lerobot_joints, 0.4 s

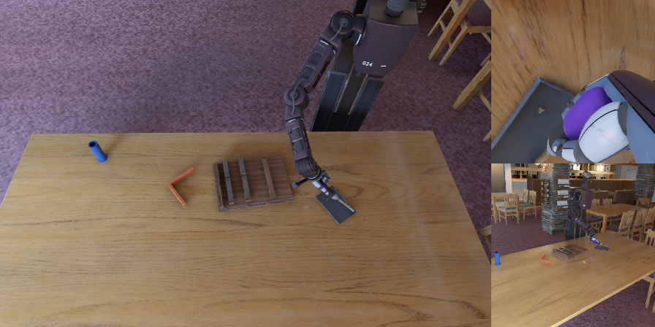R joints 54 27 -69 52 100 -72 159, 543 -88 64, 38 74 -55, -78 -7 -63, 21, tips 13 22 104, 19 54 104, 5 57 104, -8 36 47, -18 35 43. Torso joints 732. Base. Camera 1162 -314 1180, -52 -9 -85, -21 98 2
{"j1.pos": 53.9, "j2.pos": 26.7, "j3.pos": -69.3, "j4.pos": 52.0, "j5.pos": 99.6, "j6.pos": -72.1, "j7.pos": 158.6, "grip.pos": 27, "thumb_x.pos": 12.6, "thumb_y.pos": 21.6, "thumb_z.pos": 104.1, "index_x.pos": 18.9, "index_y.pos": 53.9, "index_z.pos": 104.2, "middle_x.pos": 5.0, "middle_y.pos": 57.4, "middle_z.pos": 103.9, "ring_x.pos": -8.1, "ring_y.pos": 36.0, "ring_z.pos": 47.2, "little_x.pos": -18.1, "little_y.pos": 34.8, "little_z.pos": 43.1, "t1.pos": 731.8, "forward.pos": 0.0, "left.pos": 0.0, "turn_left.pos": 0.0}

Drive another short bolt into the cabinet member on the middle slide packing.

{"j1.pos": 62.9, "j2.pos": 24.5, "j3.pos": -84.2, "j4.pos": 51.4, "j5.pos": 107.9, "j6.pos": -72.6, "j7.pos": 171.0, "grip.pos": 9, "thumb_x.pos": 13.5, "thumb_y.pos": 35.6, "thumb_z.pos": 100.1, "index_x.pos": 18.9, "index_y.pos": 49.2, "index_z.pos": 102.3, "middle_x.pos": 5.2, "middle_y.pos": 48.6, "middle_z.pos": 100.3, "ring_x.pos": -8.2, "ring_y.pos": 35.3, "ring_z.pos": 46.9, "little_x.pos": -17.9, "little_y.pos": 34.8, "little_z.pos": 43.1, "t1.pos": 734.0, "forward.pos": 0.0, "left.pos": -0.1, "turn_left.pos": 0.0}
